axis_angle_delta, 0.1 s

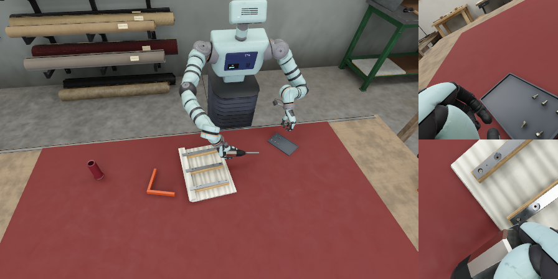R 659 -134 100, -14 90 -42, 13 -40 -91, 25, tips 11 20 104, 19 59 105, 4 55 104. L 493 203 55, 12 -25 -96, -90 -44 0, 2, tips 15 -28 91, 15 -51 92, 6 -36 62. Base. Camera 1331 -359 981, -66 10 -75, 13 99 1

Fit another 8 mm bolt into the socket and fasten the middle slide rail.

right position: 0.0 0.0 0.1; rotation: 0.95 -0.32 0.04 0.1; gripper: 1.0; thumb: 0.3 2.1 -0.6; index: -0.1 -1.6 -0.5; middle: 0.0 -0.7 -0.2
left position: 0.0 -0.1 0.0; gripper: 0.3; thumb: 0.0 0.0 0.0; index: 0.0 0.0 0.0; middle: 0.0 0.0 0.0
base: 0.0 0.0 0.0
